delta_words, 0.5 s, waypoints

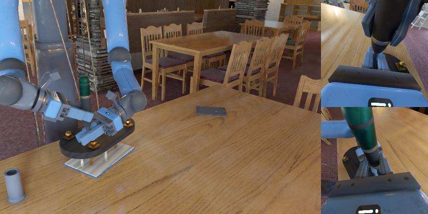R -209 357 792, 78 46 42, 46 3 -89, 30. L -223 434 781, -68 31 -67, -71 -2 71, 14. Base. Camera 573, 1 38 92, 100 -3 0

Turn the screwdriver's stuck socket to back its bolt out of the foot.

R right 2 away 6 tipnear 2 tipleft 1 close 30 L right 1 away 1 tipnear 1 ccw 3 tipleft 1 close 14 B500500500
